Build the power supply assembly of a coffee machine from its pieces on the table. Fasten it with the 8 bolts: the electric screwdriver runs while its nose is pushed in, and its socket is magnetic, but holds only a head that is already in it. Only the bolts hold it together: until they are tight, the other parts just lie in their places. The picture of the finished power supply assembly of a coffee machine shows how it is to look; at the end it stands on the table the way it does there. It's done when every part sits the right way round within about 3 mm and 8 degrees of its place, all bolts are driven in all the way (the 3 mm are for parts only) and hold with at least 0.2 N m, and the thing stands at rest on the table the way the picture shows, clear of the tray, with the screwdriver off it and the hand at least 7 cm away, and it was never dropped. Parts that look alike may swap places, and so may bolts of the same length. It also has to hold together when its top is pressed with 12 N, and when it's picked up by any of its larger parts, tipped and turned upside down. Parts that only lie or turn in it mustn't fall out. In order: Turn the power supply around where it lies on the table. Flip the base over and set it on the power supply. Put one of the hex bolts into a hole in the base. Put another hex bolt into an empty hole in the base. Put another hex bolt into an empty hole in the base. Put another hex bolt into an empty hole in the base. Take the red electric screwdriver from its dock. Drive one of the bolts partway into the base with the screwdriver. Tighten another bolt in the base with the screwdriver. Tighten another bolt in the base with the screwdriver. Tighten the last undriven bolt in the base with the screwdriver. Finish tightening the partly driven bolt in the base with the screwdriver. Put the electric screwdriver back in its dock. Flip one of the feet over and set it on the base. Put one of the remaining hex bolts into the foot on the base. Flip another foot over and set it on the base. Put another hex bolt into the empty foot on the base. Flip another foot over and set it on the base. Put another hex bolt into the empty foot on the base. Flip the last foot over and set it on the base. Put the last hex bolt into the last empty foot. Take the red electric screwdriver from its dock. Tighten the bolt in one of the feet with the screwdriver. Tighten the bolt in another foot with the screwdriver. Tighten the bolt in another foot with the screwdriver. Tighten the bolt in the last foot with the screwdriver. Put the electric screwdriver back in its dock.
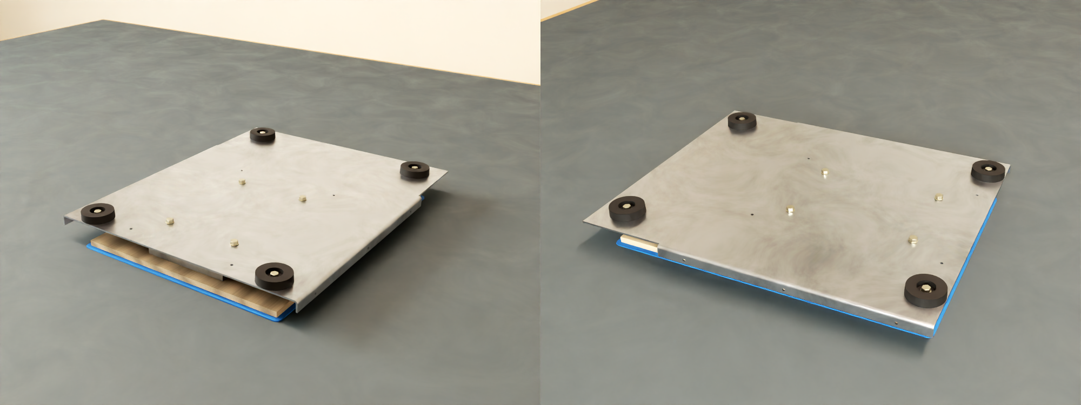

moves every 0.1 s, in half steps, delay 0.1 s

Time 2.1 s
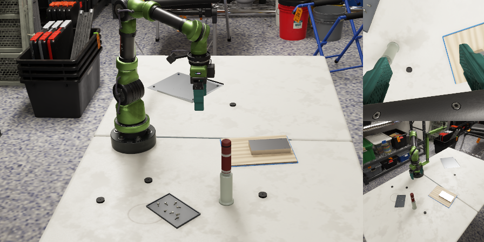C528 R507685628501600500511500599094e450623682

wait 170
R502502501
R507508504
R517516510500498500500
R531528521
R542542530500498500500
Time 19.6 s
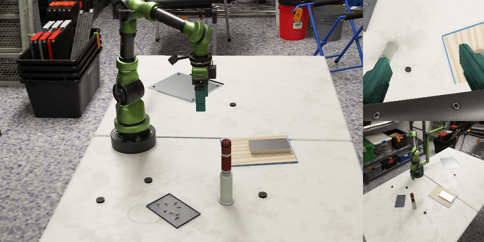C528 R509687629501600500511500599094e451624682

R553554535500496500500
R562558537500494500500
R565558538
R565556538499496498500
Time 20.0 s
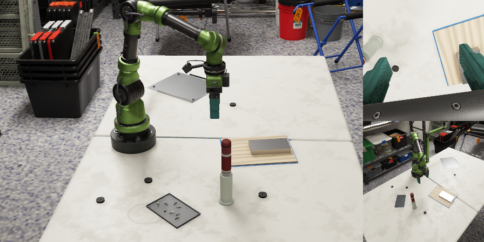C528 R520698636500600500508500600094e457625679

R565558540499494498500
R564560542500494500500
R565556540
R565554540499496498500
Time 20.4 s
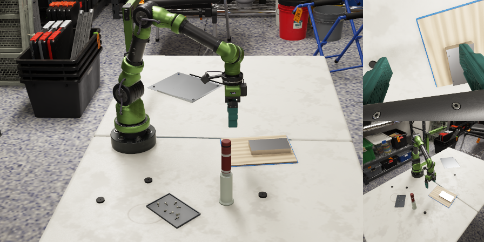C528 R535711645500600500504500600094e468628675

R565558540499494498500
R565562540502494499500
R567562538502496499500
R567560538499496498500
